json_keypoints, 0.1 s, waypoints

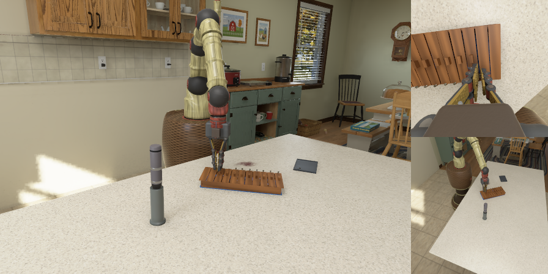R 524 -304 54, 2 1 -100, -82 -57 -2, 6. Base. Camera 1307 -1064 474, -72 64 -27, 66 75 2
{"arm": {"points": [522.2, -304.3, 173.6, 534.8, -296.2, 53.8, 513.5, -310.9, 53.4]}, "base": [0.0, 0.0, 0.000]}

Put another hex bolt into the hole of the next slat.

{"arm": {"points": [523.2, -305.2, 170.8, 534.9, -297.8, 51.0, 515.2, -310.9, 50.6]}, "base": [-0.1, 0.3, 0.000]}
